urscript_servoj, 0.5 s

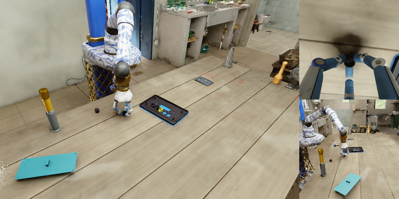R joints 18 58 -18 80 21 45 -110, 540 -265 25, 0 0 -100, 39 92 0, 20, tips 0 -17 146, 16 9 146, -15 9 147. Torso joints 530. Base. Camera 1226 -725 679, -60 56 -57, 66 75 4
servoj([0.3098, 1.0083, -0.3099, 1.4047, 0.3725, 0.7854, -1.9191])
rq_move(220)
set_thumb([0.000, -0.017, 0.146])
set_index([0.016, 0.009, 0.146])
set_middle([-0.015, 0.009, 0.147])
set_torso([0.530])
set_base([0.000, 0.000, 0.0000])

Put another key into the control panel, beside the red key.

servoj([0.2612, 0.9303, -0.3275, 1.4162, 0.3444, 0.8447, -1.8641])
rq_move(246)
set_thumb([0.000, -0.008, 0.142])
set_index([0.006, 0.004, 0.141])
set_middle([-0.004, 0.003, 0.141])
